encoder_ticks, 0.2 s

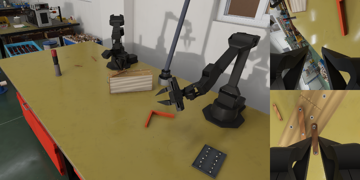R joints 52 18 76 6 85 47, 325 -100 171, -6 8 -100, -8 99 8, 12. L joints 4 -8 130 77 52 -39, 409 290 177, 37 -80 -48, 11 55 -83, 28. Camera 1002 781 664, -58 -64 -50, -74 67 1
2639,2255,2909,2111,3012,2582,12,2090,1962,3522,2922,2643,1599,28

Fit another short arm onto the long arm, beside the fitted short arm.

2658,2254,2926,2064,2996,2621,8,2021,1942,3541,2854,2652,1602,28
